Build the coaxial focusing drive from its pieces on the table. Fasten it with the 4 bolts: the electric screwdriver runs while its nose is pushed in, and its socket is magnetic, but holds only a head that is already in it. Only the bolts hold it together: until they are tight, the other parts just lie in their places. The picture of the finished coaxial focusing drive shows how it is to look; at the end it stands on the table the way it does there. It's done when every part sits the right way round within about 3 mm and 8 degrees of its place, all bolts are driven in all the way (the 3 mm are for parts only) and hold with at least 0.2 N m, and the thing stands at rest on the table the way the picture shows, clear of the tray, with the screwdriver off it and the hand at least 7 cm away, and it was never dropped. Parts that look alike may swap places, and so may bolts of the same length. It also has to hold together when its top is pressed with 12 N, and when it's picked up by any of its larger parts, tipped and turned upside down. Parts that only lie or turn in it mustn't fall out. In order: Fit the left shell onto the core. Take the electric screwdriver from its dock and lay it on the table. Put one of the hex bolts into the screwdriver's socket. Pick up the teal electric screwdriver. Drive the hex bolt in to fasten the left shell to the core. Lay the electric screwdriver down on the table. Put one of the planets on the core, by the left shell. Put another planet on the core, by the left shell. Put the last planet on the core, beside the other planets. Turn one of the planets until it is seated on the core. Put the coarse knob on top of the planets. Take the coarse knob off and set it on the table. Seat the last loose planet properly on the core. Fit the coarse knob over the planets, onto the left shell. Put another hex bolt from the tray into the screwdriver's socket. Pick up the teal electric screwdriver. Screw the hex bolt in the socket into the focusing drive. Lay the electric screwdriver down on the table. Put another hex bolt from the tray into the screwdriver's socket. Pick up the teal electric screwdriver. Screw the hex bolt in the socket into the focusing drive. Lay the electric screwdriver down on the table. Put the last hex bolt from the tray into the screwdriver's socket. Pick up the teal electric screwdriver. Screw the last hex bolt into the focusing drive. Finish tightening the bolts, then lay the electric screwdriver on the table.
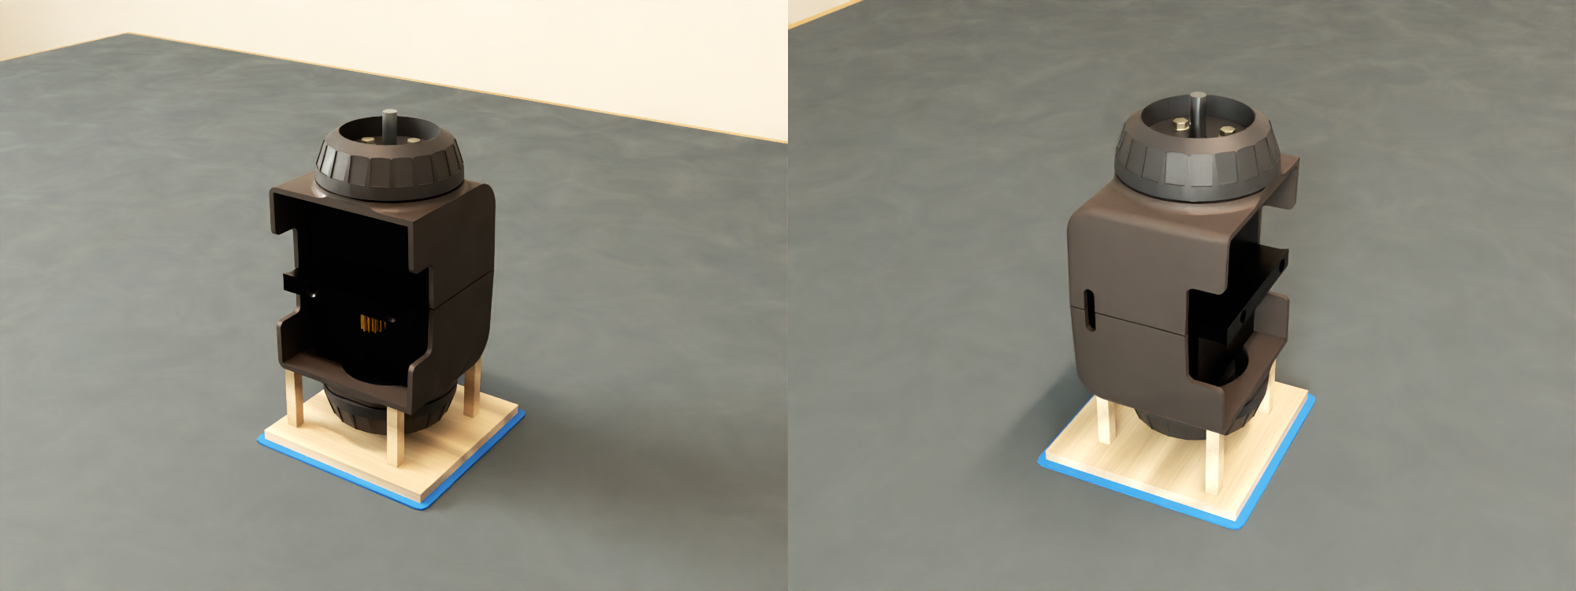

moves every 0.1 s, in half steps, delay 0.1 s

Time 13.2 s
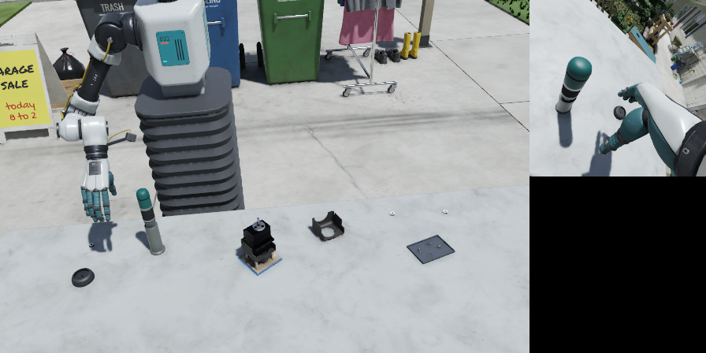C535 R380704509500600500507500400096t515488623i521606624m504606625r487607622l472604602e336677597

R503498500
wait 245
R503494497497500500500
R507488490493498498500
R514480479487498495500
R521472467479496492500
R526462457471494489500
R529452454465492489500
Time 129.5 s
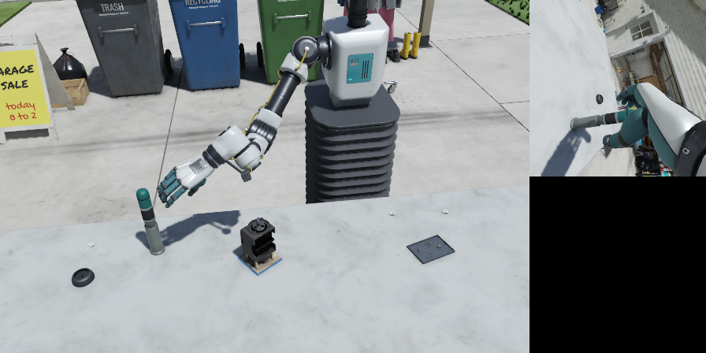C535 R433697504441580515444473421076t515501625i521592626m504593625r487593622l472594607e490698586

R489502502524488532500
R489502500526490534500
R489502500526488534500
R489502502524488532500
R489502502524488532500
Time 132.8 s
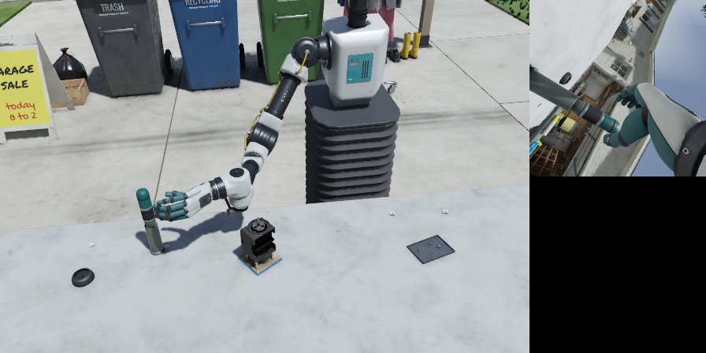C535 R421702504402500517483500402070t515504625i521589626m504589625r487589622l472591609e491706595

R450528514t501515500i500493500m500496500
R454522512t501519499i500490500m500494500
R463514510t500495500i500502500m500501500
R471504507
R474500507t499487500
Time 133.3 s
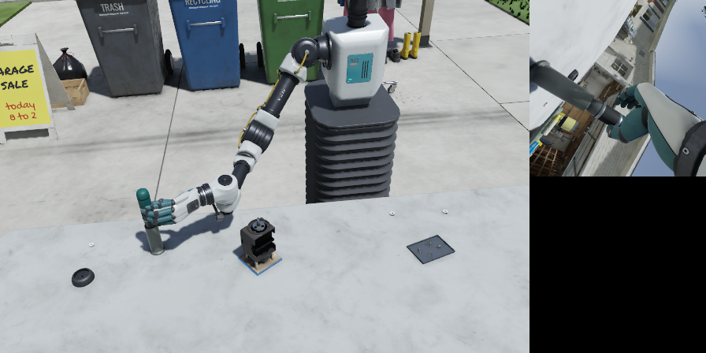C535 R411709506402500517483500402048t516519624i521581626m504584625r487588622l472590609e487704596

R486498505
hold
hold
Rt500505500i500496500m500495500r500495500l501494500
hold
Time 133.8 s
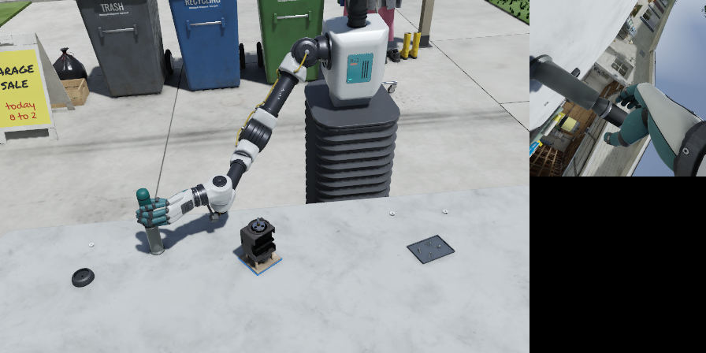C535 R407709507402500517483500402066t515506624i521587626m504587625r487588622l472590609e485703596

Rt500505500i500496500m500495500r500495500l500495500
Rt500504500i500495500m500495500r500495500l500495500
Rt500504500i500495500m500495500r500495500l500494500
Rt500504500i500495500m500495500r500495500l500495500
Rt500504500i500495500m500495500r500495500l500495500
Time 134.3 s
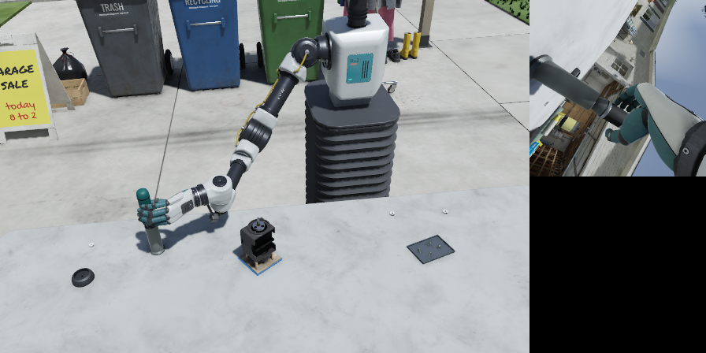C535 R407709507402500517483500402050t515514624i521579626m504579625r487579622l473579609e485703596

Rt500504500i500495500m500495500r500495500l500495500
Rt500504500i500495500m500495500r500495500l500495500
Rt500504500i500494500m500495500r500495500l500495500
Rt500504500i500494500m500495500r500495500l500495500
Rt500505500i500494500m500495500r500495500l500495500
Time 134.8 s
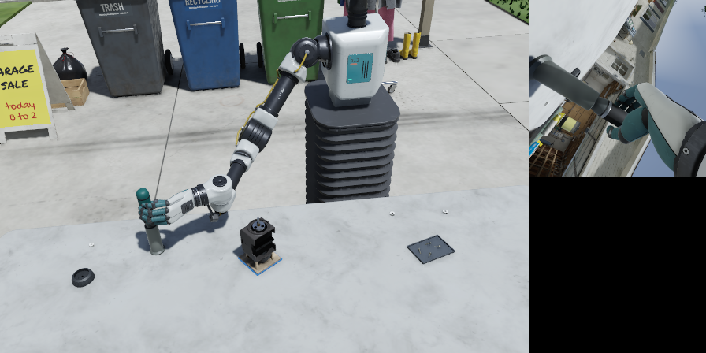C535 R407709507402500517483500402037t515520624i521571626m504571625r487571622l473572609e485703596

Rt500505500i500494500m500495500r500495500l500495500
Rt500501500i500498500m501500500r500494500l500496500
Rt501514497i500493498m500498499r500498499
Rt502527492i500487496m500495498r500497499
Rt503535487i499483494m500492497r501495499
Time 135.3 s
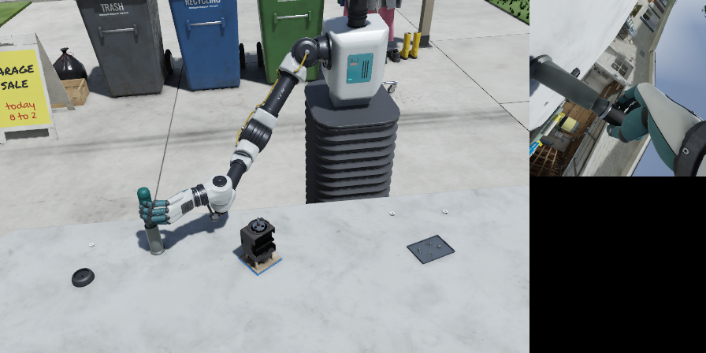C535 R407709507402500517483500402031t515522625i521567626m504568625r487567622l472565609e485703596

Rt503533488i499483494r501495499
R501496501t503534488i499481494m500490497l500498500
Rr500494498
hold
Rr500495499l501498500
Rm501492497
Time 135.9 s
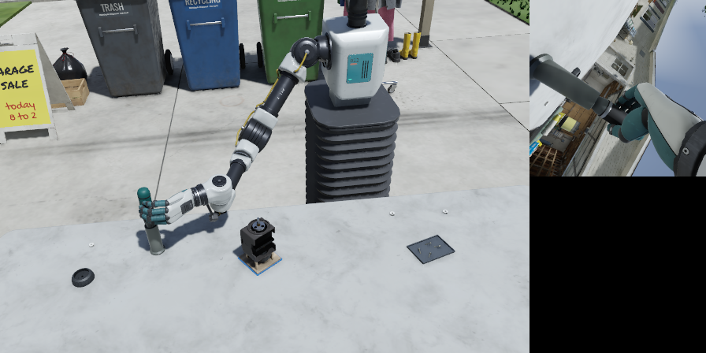C535 R407709507402500517483501402028t515523624i521566625m504566625r487567621l472564609e485702596

hold
hold
Rt502534487
hold
Rl500498499
hold
hold
Rl500499500
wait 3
Rl501498500
hold
hold
Rr501495498
